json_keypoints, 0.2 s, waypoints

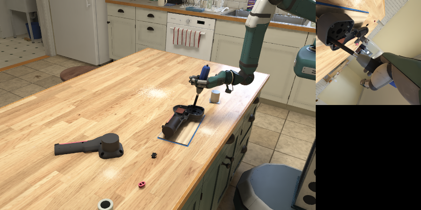R 525 362 182, 100 7 0, -7 100 0, 20, tips 15 29 124, 24 64 125, 6 64 125. Base. Camera 85 1429 653, 44 -76 -47, -85 -52 4
{"arm": {"points": [405.5, 353.0, 182.4, 526.6, 341.6, 182.2, 523.7, 381.7, 182.2], "thumb": [15.3, 29.1, 124.4], "index": [23.8, 64.5, 125.3], "middle": [6.0, 64.1, 125.4]}, "base": [0.0, 0.0, 0.000]}

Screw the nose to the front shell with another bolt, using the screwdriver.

{"arm": {"points": [405.4, 352.7, 182.2, 526.5, 341.7, 182.0, 523.6, 381.5, 182.1], "thumb": [15.4, 29.3, 124.4], "index": [23.4, 64.2, 124.6], "middle": [6.7, 63.5, 125.3]}}
